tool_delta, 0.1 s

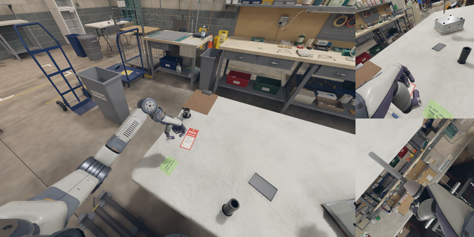R 705 335 170, 96 5 27, -27 11 96, 0, tips 16 41 123, 17 49 125, 6 41 75, -10 40 73, -22 38 71. L -4 527 401, 13 93 -34, -93 0 -37, 12, tips 17 -28 106, 17 -66 108, 6 -44 74, -10 -40 66, -22 -39 60. Base. Camera 1468, 0 70 72, 100 0 0

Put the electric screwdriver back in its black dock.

R499500499500501500500t507532483i507469481m500500497r500501493l501501489 L500501500500500500501t500500501i500500500m500500500r500500499l500499500 B523561500
